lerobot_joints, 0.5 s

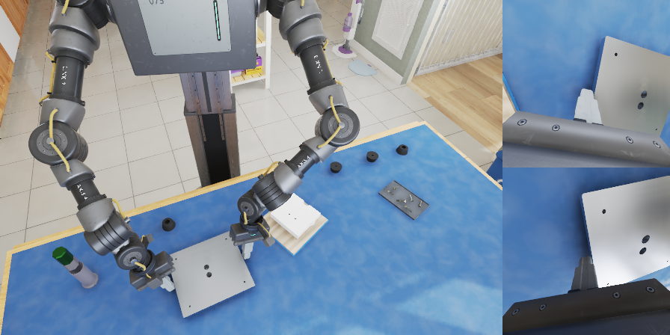R joints 60 12 -101 47 -42 1 -78, 588 -123 23, 11 29 -95, -37 90 23, 0. L joints 51 21 -94 78 -41 -36 -33, 506 109 22, 28 -16 -95, 28 -93 24, 0. Torso joints 896. Base. Camera 935 114 929, -66 3 -75, 7 100 -2
{"right_j1.pos": 59.6, "right_j2.pos": 12.1, "right_j3.pos": -101.3, "right_j4.pos": 46.9, "right_j5.pos": -42.0, "right_j6.pos": 0.5, "right_j7.pos": -77.6, "right_grip.pos": 0, "left_j1.pos": 51.0, "left_j2.pos": 20.7, "left_j3.pos": -94.4, "left_j4.pos": 78.0, "left_j5.pos": -40.7, "left_j6.pos": -35.9, "left_j7.pos": -33.1, "left_grip.pos": 0, "t1.pos": 895.9, "forward.pos": 0.0, "left.pos": 0.0, "turn_left.pos": 0.0}

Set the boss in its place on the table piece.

{"right_j1.pos": 59.4, "right_j2.pos": 11.6, "right_j3.pos": -101.1, "right_j4.pos": 47.4, "right_j5.pos": -42.0, "right_j6.pos": -0.3, "right_j7.pos": -77.0, "right_grip.pos": 0, "left_j1.pos": 51.1, "left_j2.pos": 19.3, "left_j3.pos": -94.2, "left_j4.pos": 76.4, "left_j5.pos": -41.1, "left_j6.pos": -35.7, "left_j7.pos": -33.0, "left_grip.pos": 0, "t1.pos": 895.9, "forward.pos": 0.0, "left.pos": 0.0, "turn_left.pos": 0.0}
